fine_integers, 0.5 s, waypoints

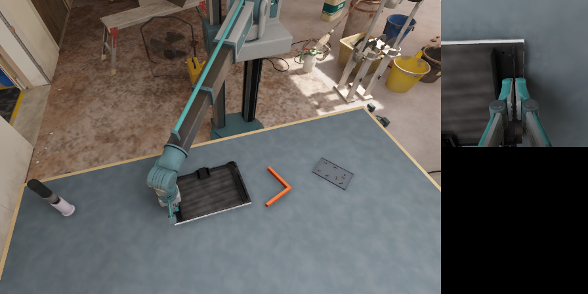R 761 -517 44, -3 -1 -100, 3 -100 1, 2. Base. Camera 1178 -421 909, -59 14 -79, 26 96 -3
76147,-51687,4363,31275,448,-468,197,0,0,0

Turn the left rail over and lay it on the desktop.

76061,-51631,4061,31268,427,-435,1691,0,0,0
